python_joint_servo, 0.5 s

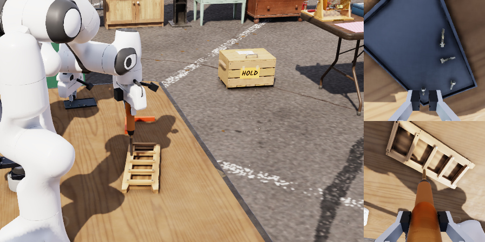R joints 37 -2 12 135 0 46 36, 384 19 242, 1 0 -100, 24 -97 0, 34. L joints -52 16 -6 160 19 5 74, 224 680 31, 0 0 -100, -50 -87 0, 11. Camera 111 -1511 940, 26 86 -43, 96 -28 2
right.servo_j([0.647, -0.031, 0.218, 2.358, 0.000, 0.805, 0.626])
right.gripper.move(0.034)
left.servo_j([-0.908, 0.273, -0.103, 2.798, 0.328, 0.084, 1.289])
left.gripper.move(0.011)

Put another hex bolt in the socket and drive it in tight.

right.servo_j([0.650, -0.033, 0.221, 2.367, 0.002, 0.797, 0.630])
right.gripper.move(0.000)
